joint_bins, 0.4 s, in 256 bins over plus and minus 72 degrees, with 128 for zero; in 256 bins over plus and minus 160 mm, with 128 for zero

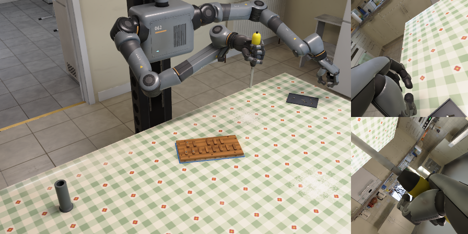R joints 55 12 -51 102 -20 -69 -27, 631 90 383, 93 -36 -4, 36 93 -3, 0, tips 38 58 105, 24 36 71, 6 36 70, -12 32 64. L joints 27 88 -43 86 63 -45 48, 593 591 104, -1 0 -100, -88 -47 1, 0, tips 17 -34 107, 25 -59 109, 6 -44 75, -13 -40 67. Torso joints 596. Base. Camera 1553 -824 950, -72 43 -55, 52 86 -2

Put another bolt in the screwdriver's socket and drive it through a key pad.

127 129 127 128 127 129 129 0 128 128 128 128 128 128 128 128 128 128 128 128 125 123 126 139 102 97 191 1 128 128 128 128 128 128 128 128 128 128 128 128 134 128 128 128
